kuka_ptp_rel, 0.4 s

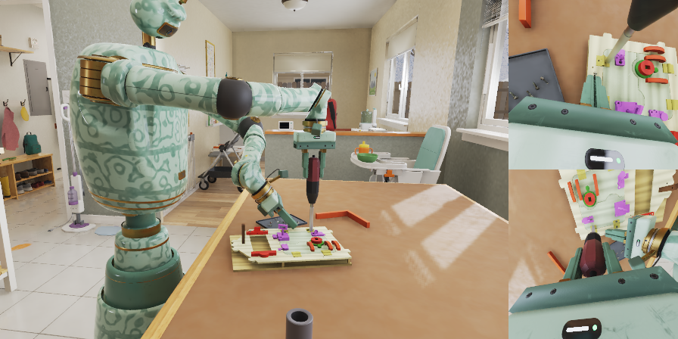R joints 89 7 -84 62 116 -111 -14, 564 -34 204, 1 -1 -100, -96 -26 0, 34. L joints 70 2 -108 82 49 -95 -42, 508 -19 40, 67 9 -73, 14 -99 0, 2. Torso joints 338. Base. Camera 536 -992 410, -15 97 -20, 99 15 0

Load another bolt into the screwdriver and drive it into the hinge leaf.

R: PTP_REL {A1 -0.03, A2 -0.14, A3 0.05, A4 -0.36, A5 -0.03, A6 0.00, A7 -0.23}
R: GRIP(24.4)
L: PTP_REL {A1 -0.52, A2 -0.26, A3 -0.43, A4 -1.08, A5 -0.69, A6 0.99, A7 -0.34}
L: GRIP(0.0)
